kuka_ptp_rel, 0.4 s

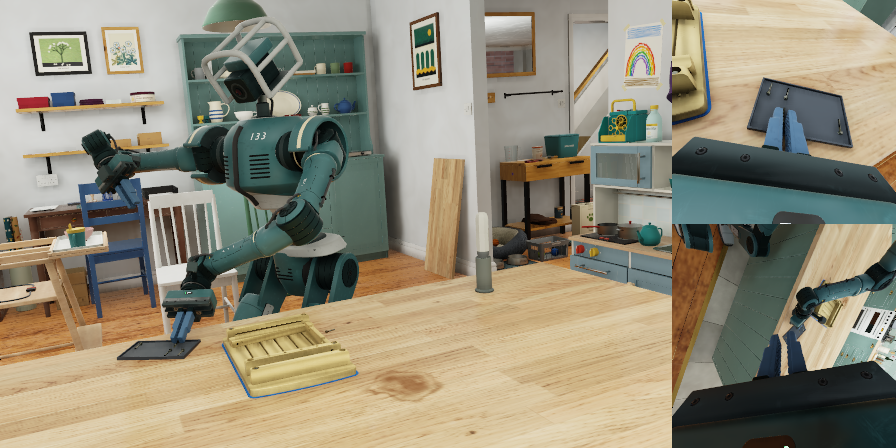R joints 81 70 -67 120 -60 73 -144, 375 -172 290, 1 64 -77, -23 75 62, 10. L joints 61 24 -103 95 4 -95 -63, 525 154 20, 76 42 -50, 48 -88 0, 6. Torso joints 371. Base. Camera 1298 1205 447, -78 -60 -16, -60 80 -8

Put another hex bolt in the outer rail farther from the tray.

L: PTP_REL {A1 2.04, A2 11.34, A3 5.38, A4 11.31, A5 3.71, A6 3.37, A7 2.13}
L: GRIP(0.0)
